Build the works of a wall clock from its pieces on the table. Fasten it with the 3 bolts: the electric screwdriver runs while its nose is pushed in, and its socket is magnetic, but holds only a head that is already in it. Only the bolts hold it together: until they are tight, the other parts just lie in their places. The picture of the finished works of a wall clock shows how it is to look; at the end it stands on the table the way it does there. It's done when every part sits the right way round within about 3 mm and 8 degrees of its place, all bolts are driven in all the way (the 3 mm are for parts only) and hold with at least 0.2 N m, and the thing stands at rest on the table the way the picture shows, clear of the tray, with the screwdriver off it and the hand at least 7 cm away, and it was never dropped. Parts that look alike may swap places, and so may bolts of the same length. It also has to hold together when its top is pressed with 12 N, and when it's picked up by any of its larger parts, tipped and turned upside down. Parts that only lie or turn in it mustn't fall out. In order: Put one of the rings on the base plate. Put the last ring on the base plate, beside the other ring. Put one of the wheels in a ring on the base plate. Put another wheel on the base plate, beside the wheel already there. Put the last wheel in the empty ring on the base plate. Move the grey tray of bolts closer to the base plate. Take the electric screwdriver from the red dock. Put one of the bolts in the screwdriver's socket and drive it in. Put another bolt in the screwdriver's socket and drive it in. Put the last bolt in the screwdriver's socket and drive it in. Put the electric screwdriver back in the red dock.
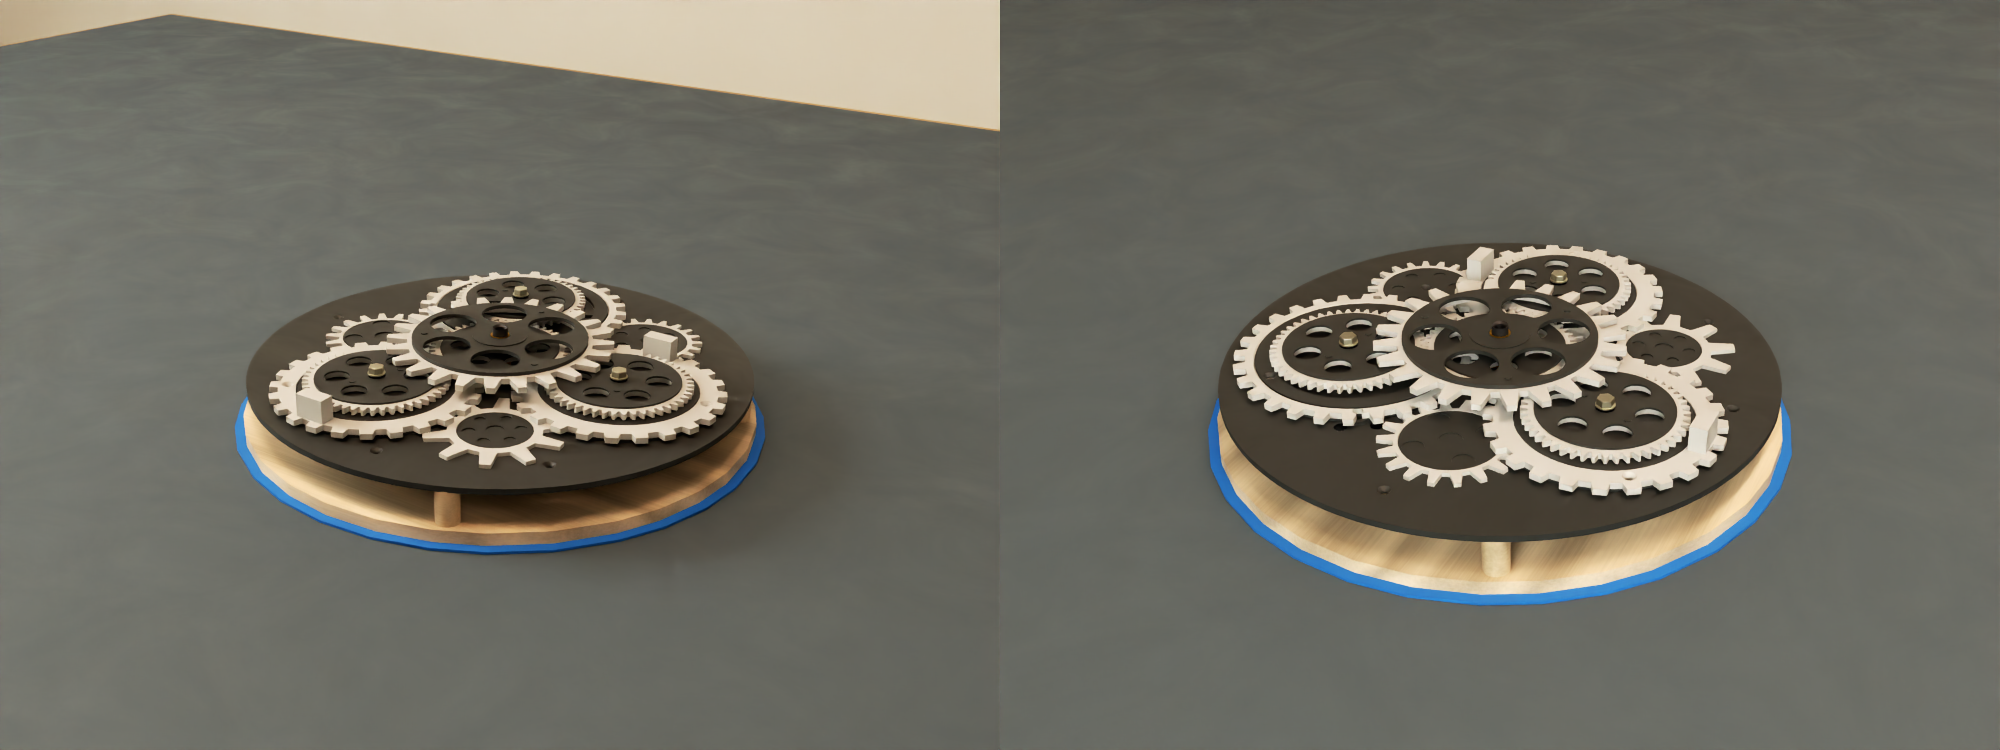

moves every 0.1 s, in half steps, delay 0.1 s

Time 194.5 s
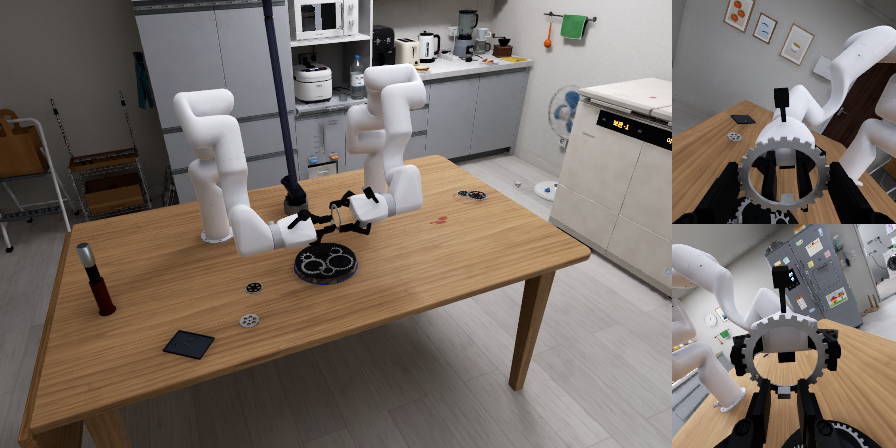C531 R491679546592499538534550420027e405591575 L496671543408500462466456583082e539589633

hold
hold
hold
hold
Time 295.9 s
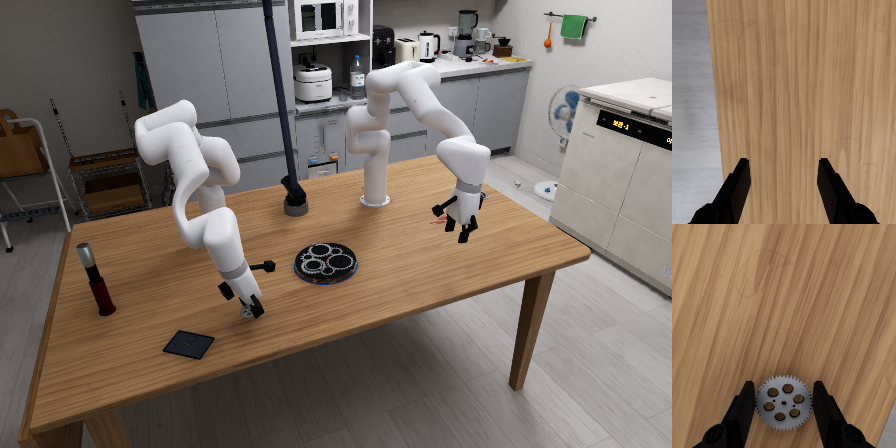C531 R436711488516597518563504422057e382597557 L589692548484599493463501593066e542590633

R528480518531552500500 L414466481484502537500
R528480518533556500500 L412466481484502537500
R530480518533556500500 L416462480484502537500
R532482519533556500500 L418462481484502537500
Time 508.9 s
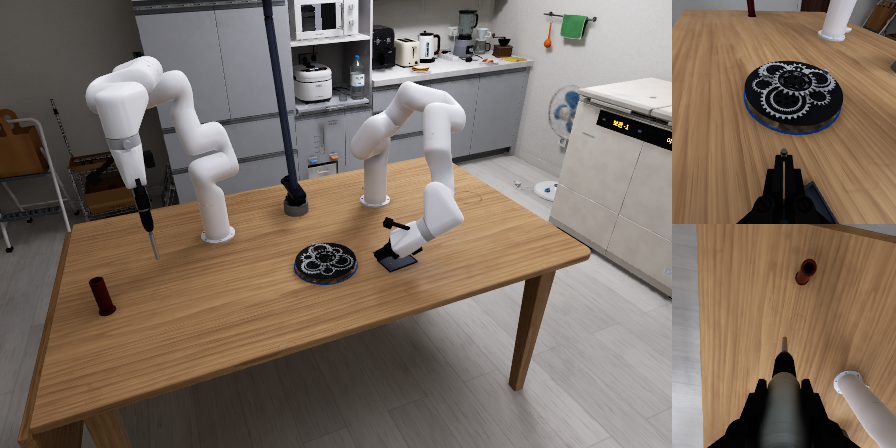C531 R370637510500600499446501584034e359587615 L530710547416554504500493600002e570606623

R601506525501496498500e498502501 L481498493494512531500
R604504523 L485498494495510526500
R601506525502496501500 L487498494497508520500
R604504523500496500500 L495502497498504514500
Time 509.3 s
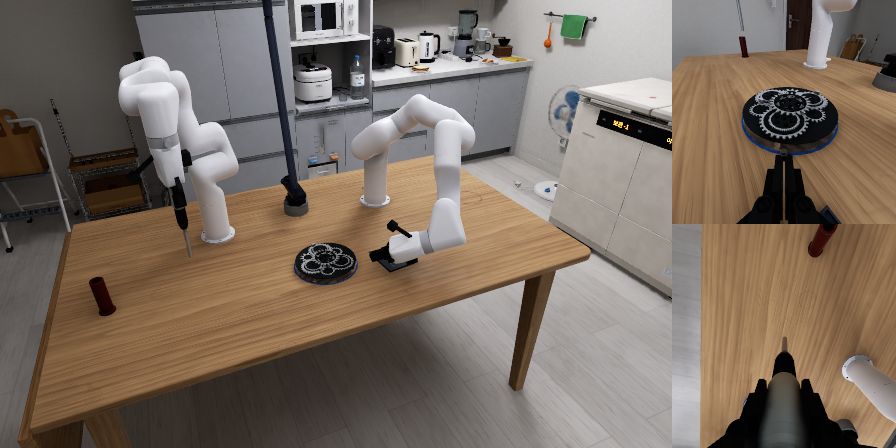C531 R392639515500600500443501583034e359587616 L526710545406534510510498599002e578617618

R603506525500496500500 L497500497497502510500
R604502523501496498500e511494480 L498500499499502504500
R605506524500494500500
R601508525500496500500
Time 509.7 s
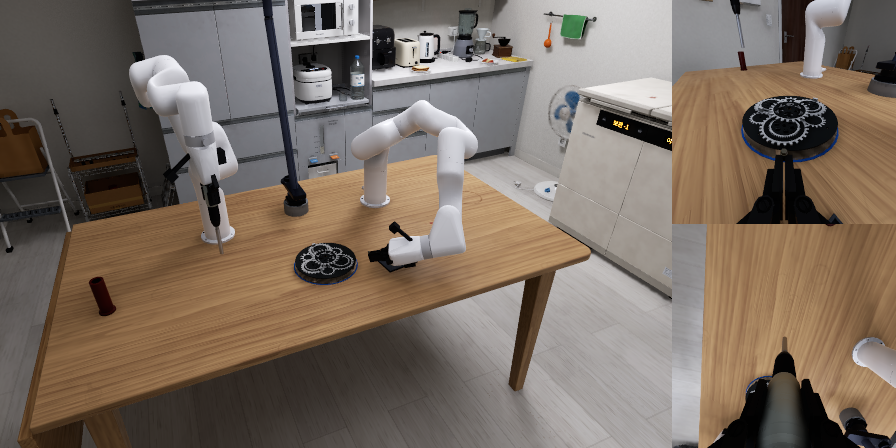C531 R411640519500600500442500581034e362586613 L525710545404527512512501599002e580622617

R605508526500496500500
R600506522500496500500
R604504523
R602506523499496498500
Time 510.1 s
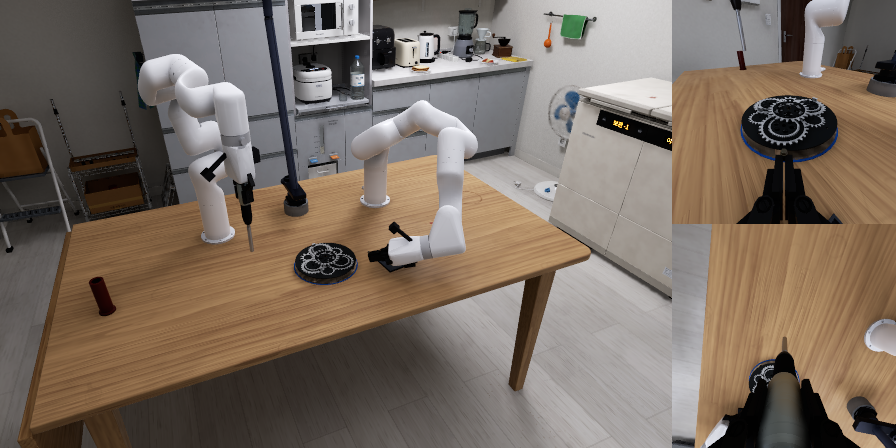C531 R436642525500600500438500579034e368583608 L525710545405527512513500599002e580622617

R605508524499496498500
R604510523500496500500
R604508523500496500500
R607508524500496500500
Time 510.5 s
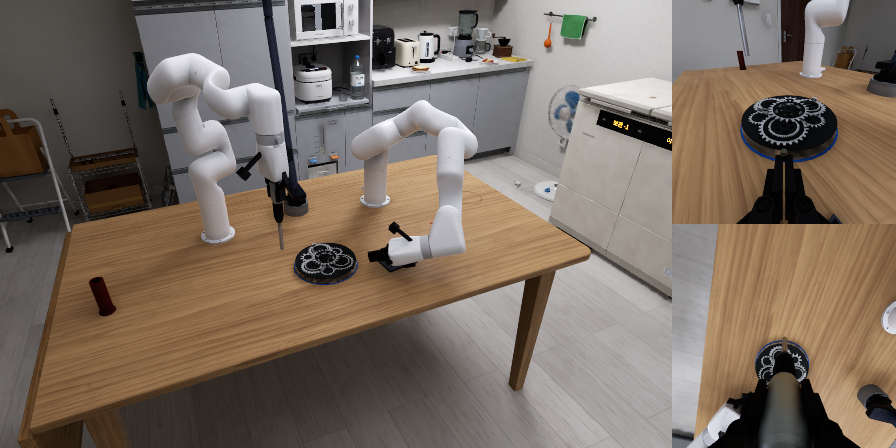C531 R457644530500600500436500577034e378582602 L525710545405527512513500599002e580622617

R607508526500496500500
R607508526500496500500
R606508528499496498500
R603504527499496498500
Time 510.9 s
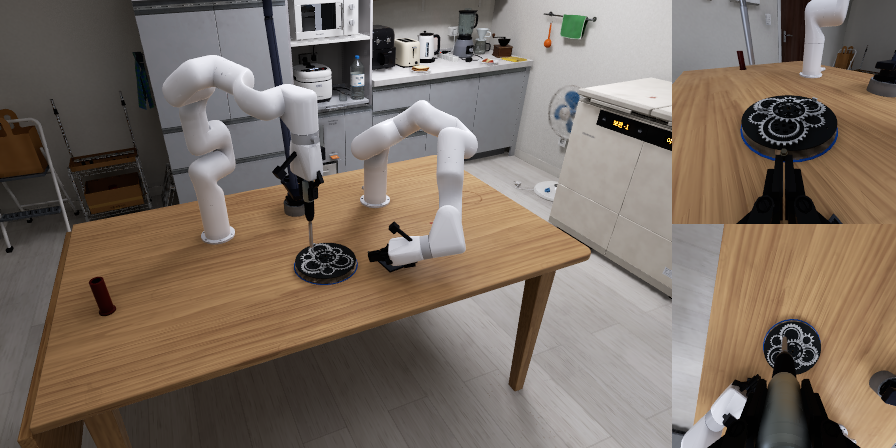C531 R480646536500600500434499575034e392583595 L525710545405527512513500599002e580622617

R601502525500496500500
R603504525500496500500
R599506524500496500500
R592504520501496498500
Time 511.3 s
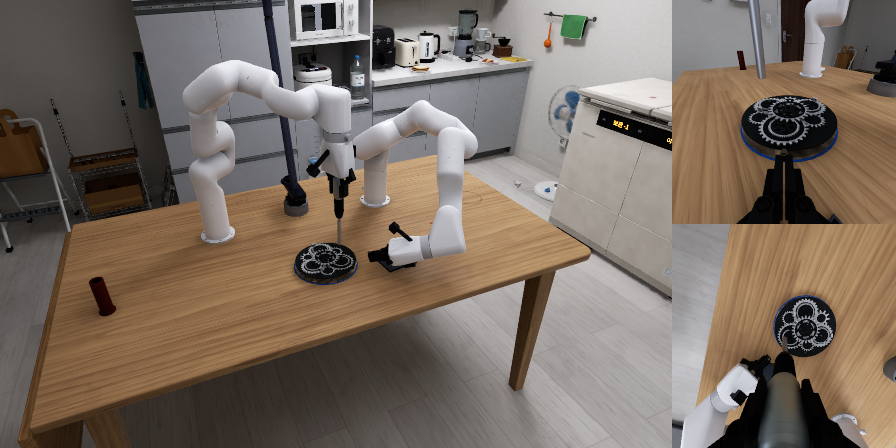C531 R499647540500600500432500574034e406587589 L525710545405527512513500599002e580622617

R580506517e567536489
R562508514498498499500
R547510510498498499500
R526514505
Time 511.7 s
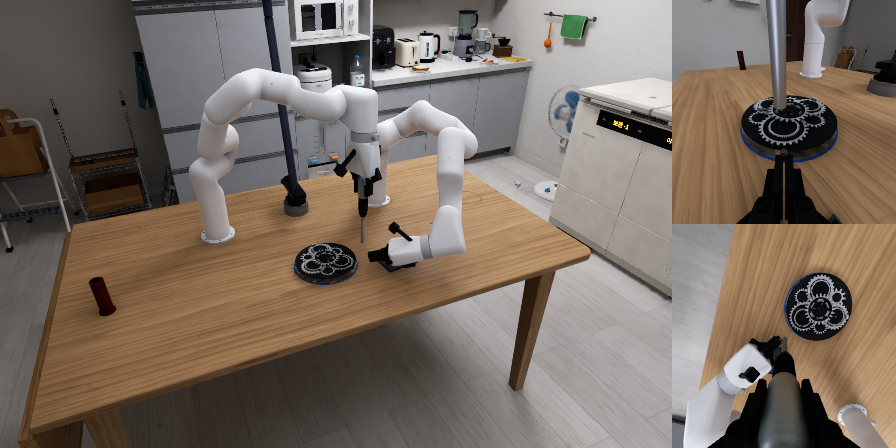C531 R519649545500600500431500572034e421595586 L525710545405527512513500599002e580622617

R510512501
hold
hold
hold
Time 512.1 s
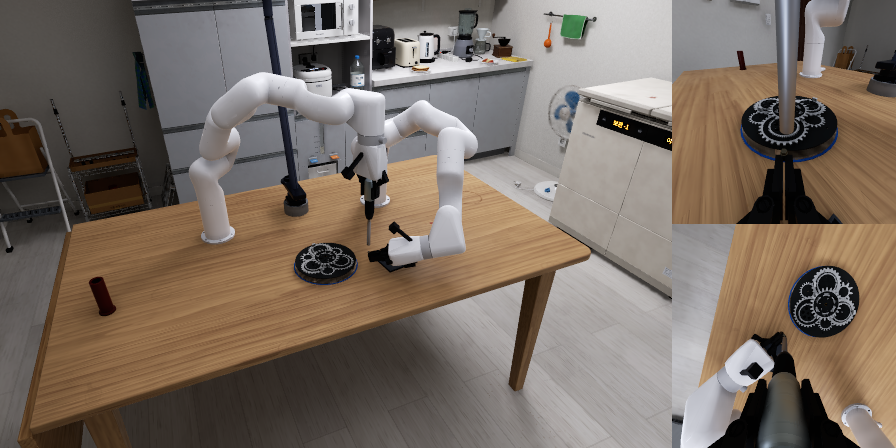C531 R522652546500600500430500572034e423597586 L525710545405527512513500599002e580622617

R500498500
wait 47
R500500500
R501508498
R499518498
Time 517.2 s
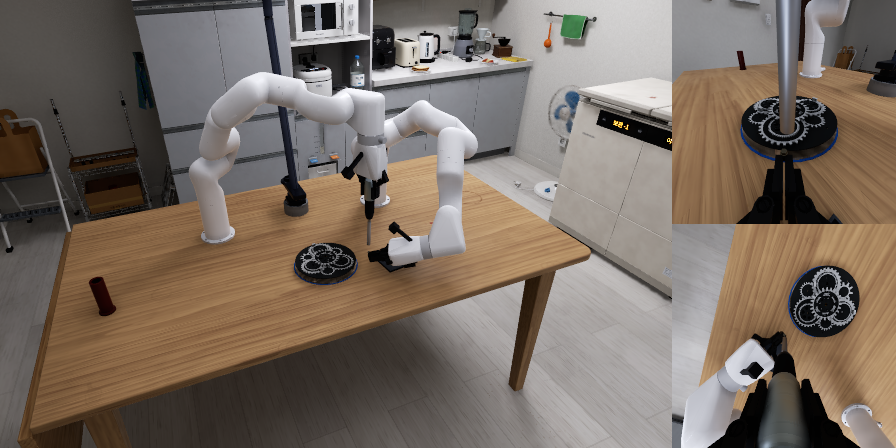C531 R522651546500600500430500572034e423597586 L525710545405527512513500599002e580622617

R499524496
R499522498
R501510498
L500498500
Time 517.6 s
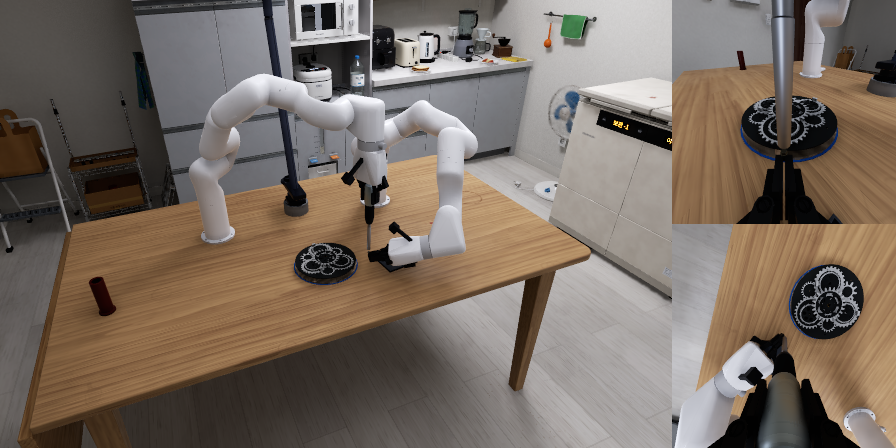C531 R522656545500600500430500572034e423596586 L525710545405527512513500599002e580622617

R500498500
hold
hold
hold
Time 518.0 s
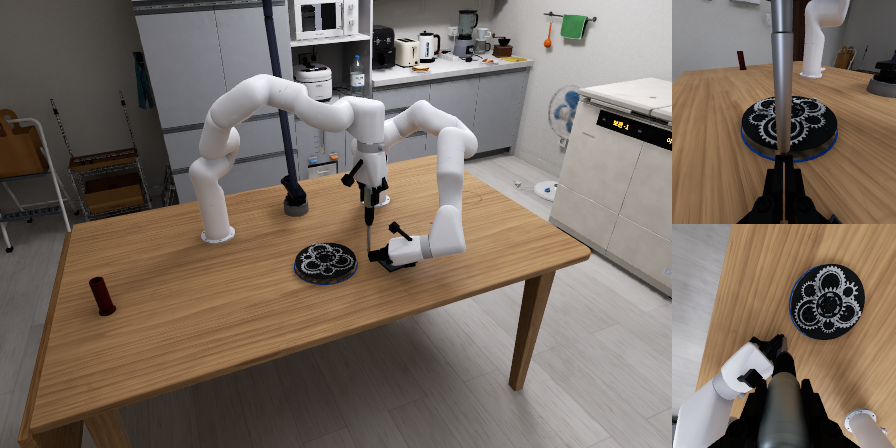C531 R522657545500600500430500572034e423596586 L525710545405527512513500599002e580622617

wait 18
R500500500
R500502500
R500502500
R500502500
R500502500
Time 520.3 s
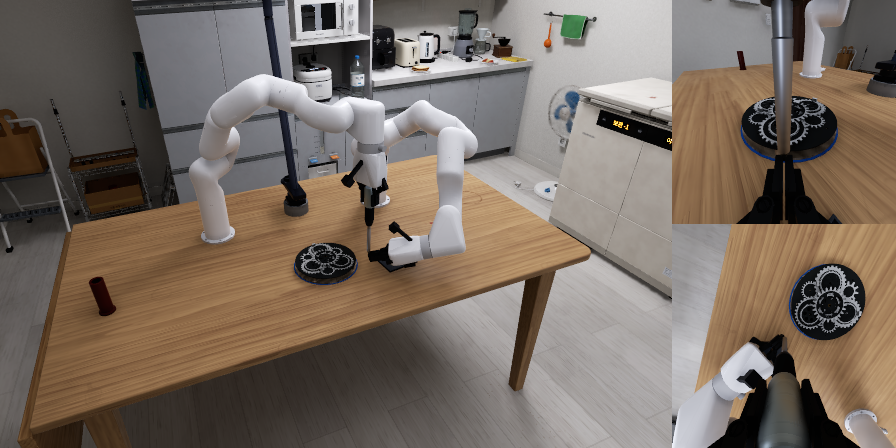C531 R522657545500600500430500572034e423596586 L525710545405527512513500599002e580622617

R500504500
hold
R500504500
hold
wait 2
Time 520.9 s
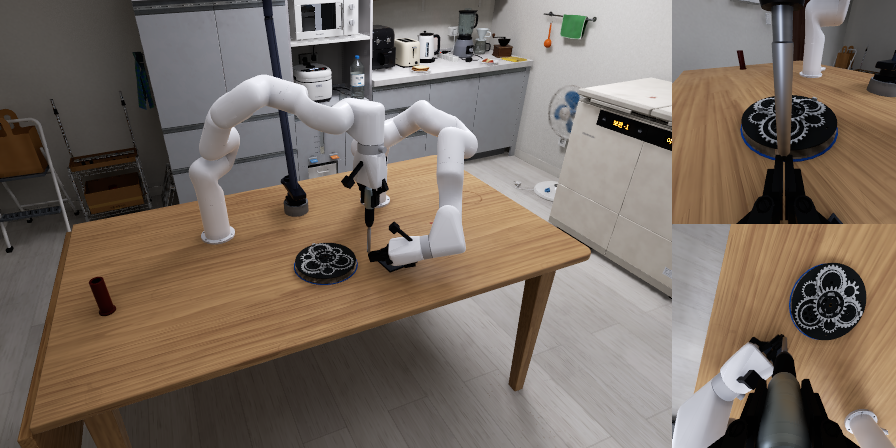C531 R522658545500600500430500572034e423596586 L525710545405528512513500599002e580622617

R500502500500478500500
R500502500500442500500
R500502500500416500500
R500500500501408498500
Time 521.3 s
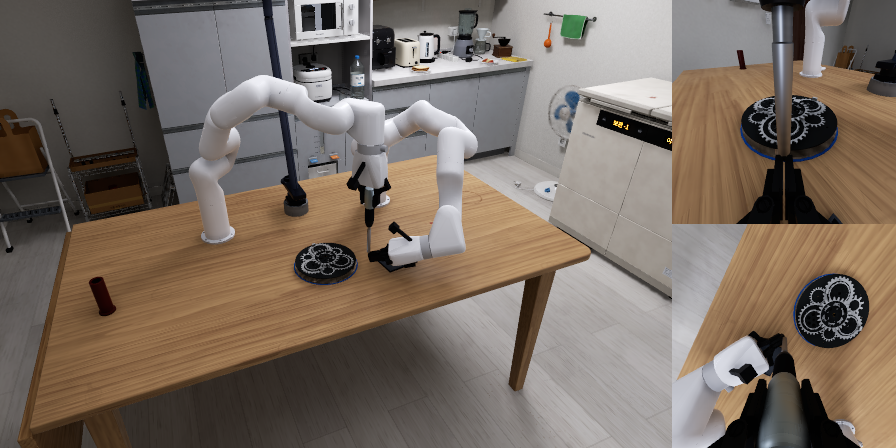C531 R522658545500600500418500557034e423596585 L525710545405528512513500599002e579622617

R500498500501406498500
R500498500501406498500
R500498500500406500500 L500500500
R501498498502404501500
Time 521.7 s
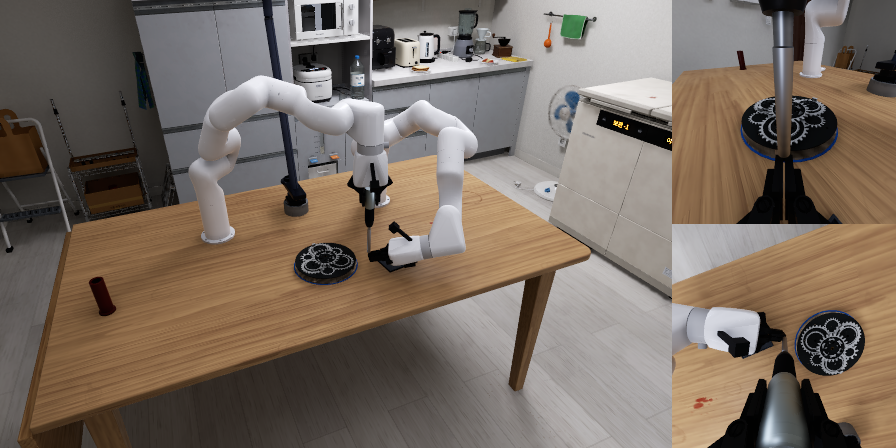C531 R522658546500600501402500483034e422596583 L525710545405527512513500599002e579622617

R501500498502406501500
R498500499501406498500
R498498499501406498500
R500498500500412500500
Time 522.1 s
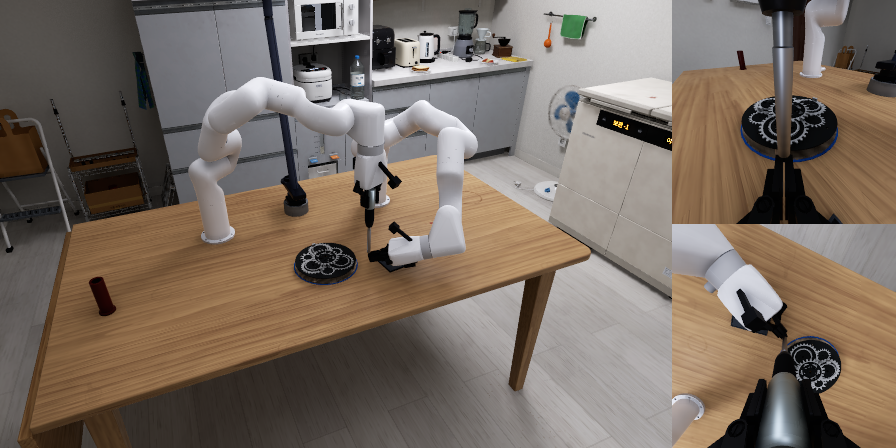C531 R522658546500600501436501423034e422597581 L525710545405527512513500599002e579622617

R501500498502444501500
R500500500500478500500
hold
hold
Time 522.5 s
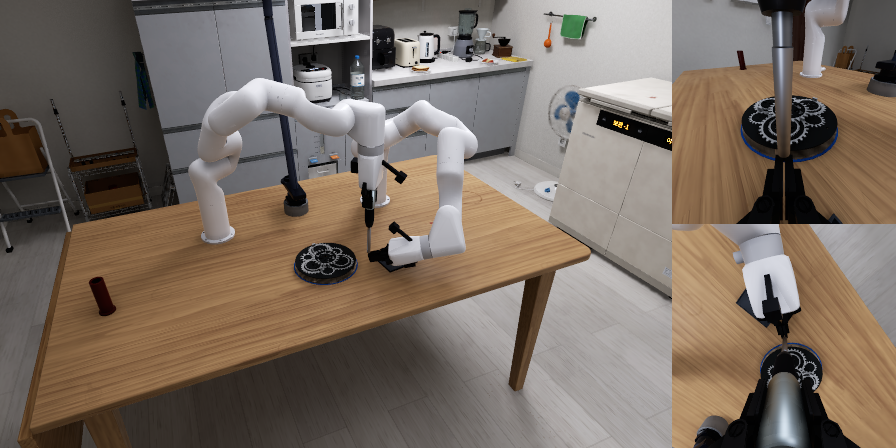C531 R522658545500600502465501406034e422597580 L525710545405527512513500599002e580622617

hold
R500500500
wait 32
L500500500500500500514
L500500500500500500510
hold
hold
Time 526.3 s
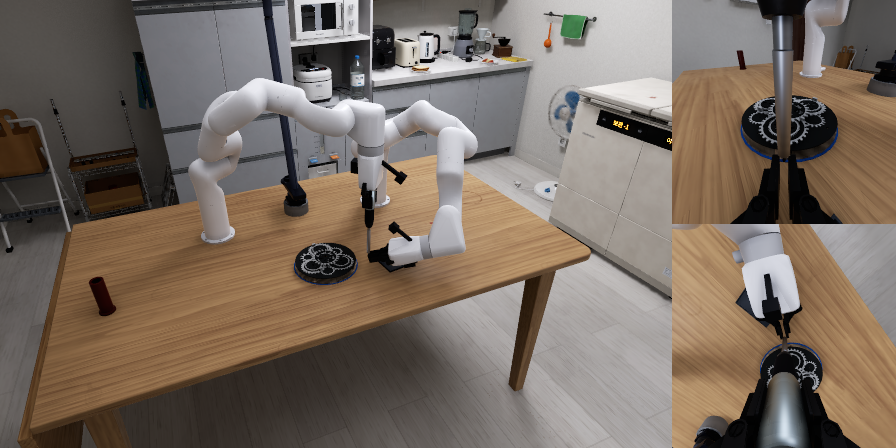C531 R521659545499600502465501406034e422597580 L525710545405528512513500599014e579622617

hold
hold
R500494500
R498482499
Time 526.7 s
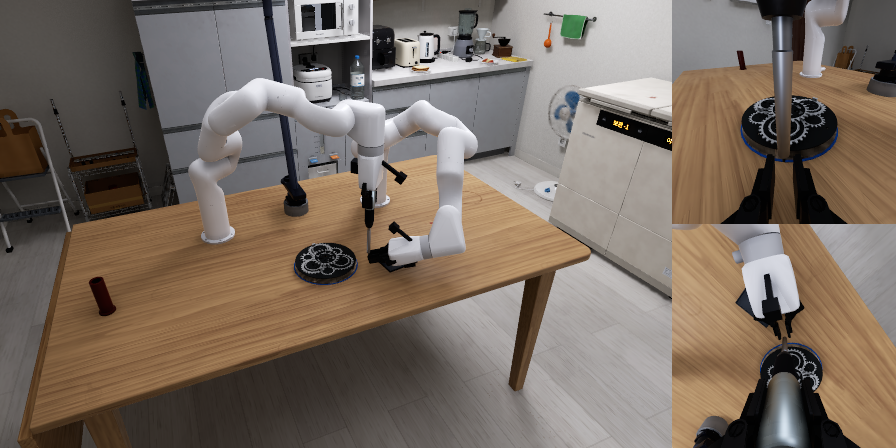C531 R521659545499600502465501406034e422597580 L525710545405527512513500599016e579622617

R496470501 L502500501
R483470508 L513494499
R469482517 L528488497500500500493
R450494526 L545482493499500498500
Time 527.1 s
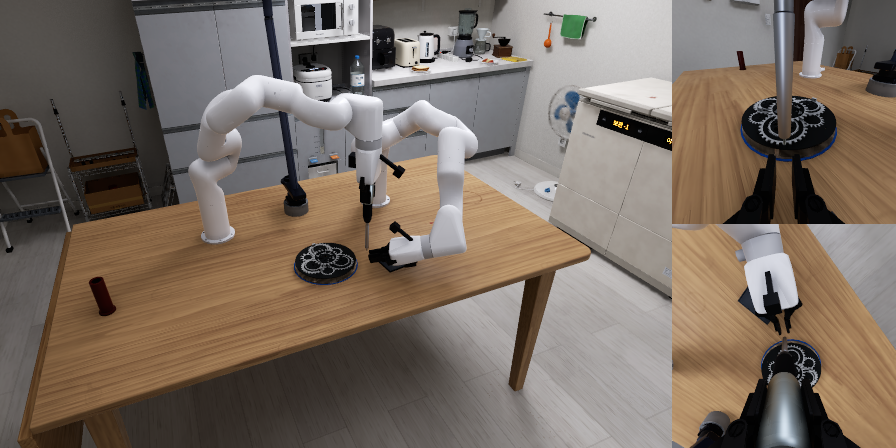C531 R519654546499600502465501406034e420596581 L526709545405527512513500599015e580622617

R435502535 L552484493498502493500
R422506544 L542488497495504486500
R414508545 L527496501493506480500
R414506544500500500500 L510500503490508475500
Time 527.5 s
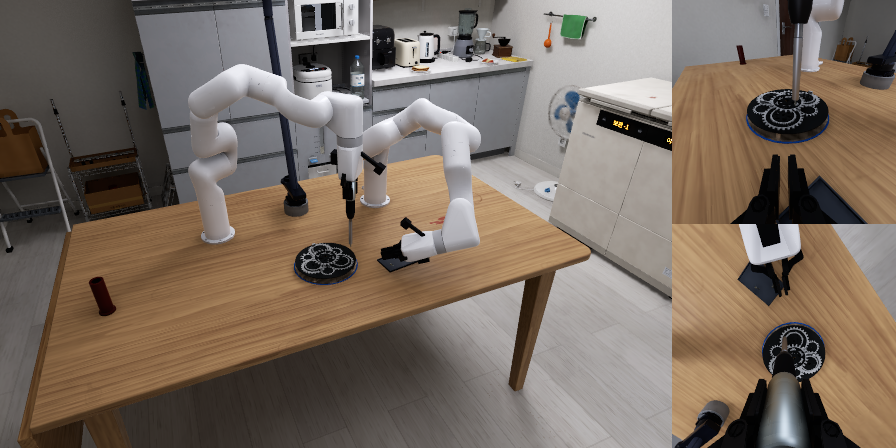C531 R507655553500600501465501406034e407588588 L535707543406533513514501599008e580620619

R413508541 L505502503488508468500
R422506537 L507506504486508465500
R428510537 L503506505486510465500
R445516529500500500500 L505506505489508464500
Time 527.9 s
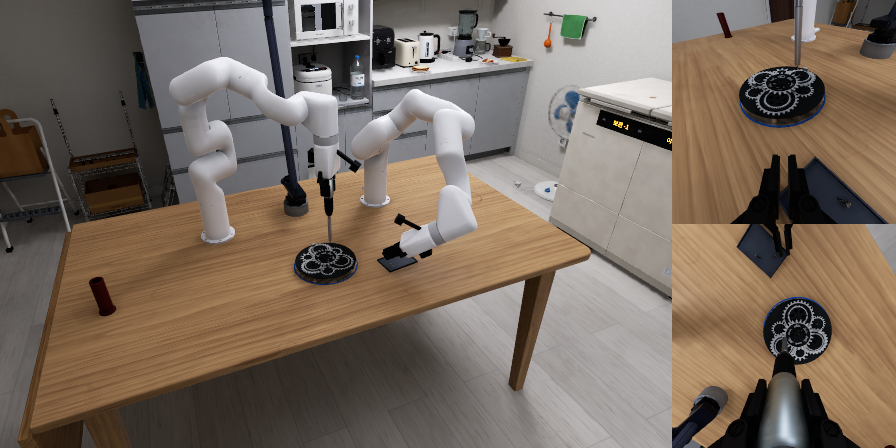C531 R487657563500600501465501406034e391582600 L537707544418555514521507597008e574612621

R462520519 L507504504489508464500
R477522510 L507504504487508463500
R493520504 L507506506487508463500
R499512502 L509506504486508465500
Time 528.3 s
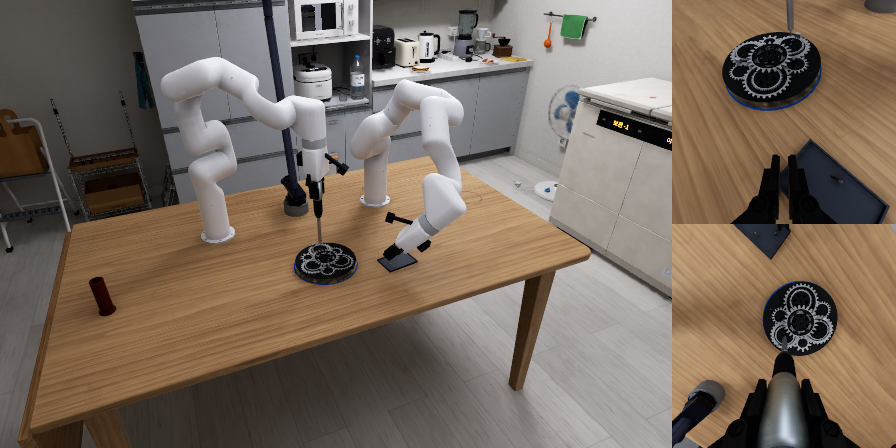C531 R480662566500600501465501406034e383582606 L539708545436575513529509595008e566602624

R500504500 L507504504486510465500
L507504504487510463500
L506502502487508463500
L507504504487508463500
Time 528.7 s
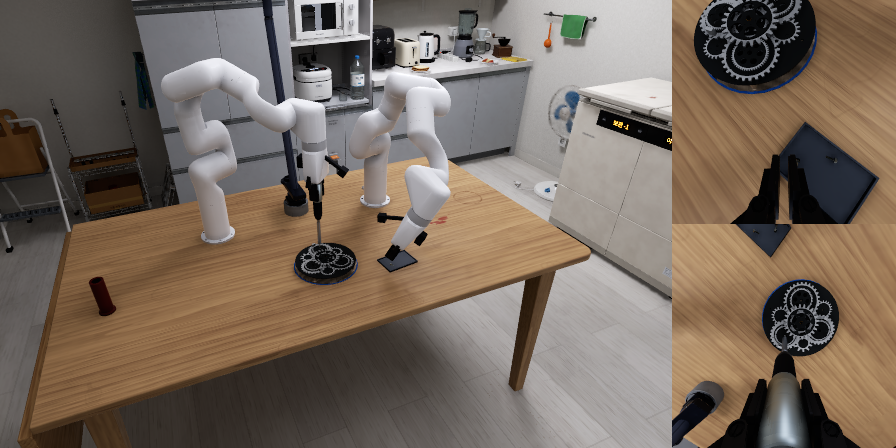C531 R480663566500600501465501406034e383582606 L540709546457590508538509592008e557595628

L509504504487508463500
L507504504488508466500
L507504504488508466500
L507504504487510463500
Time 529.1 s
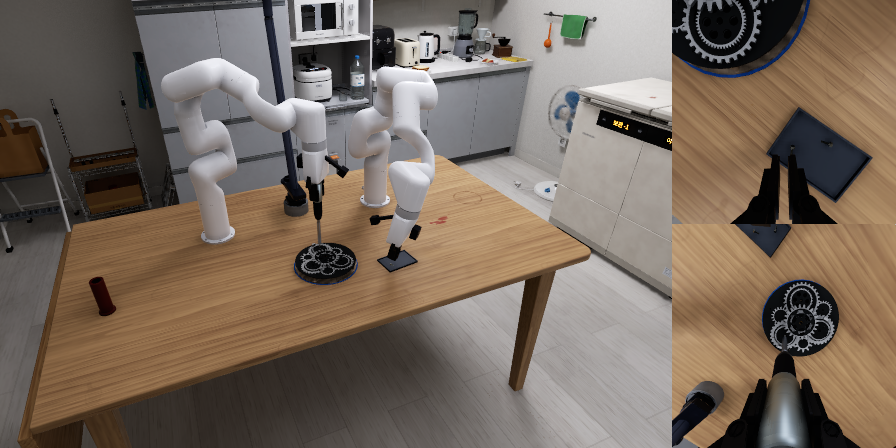C531 R480663566500600501465501406034e383582605 L542710547481598502545507589008e549591633

L505502503487510463500
L507504504488508466500
L508506502487506470500
L503514503490506475500
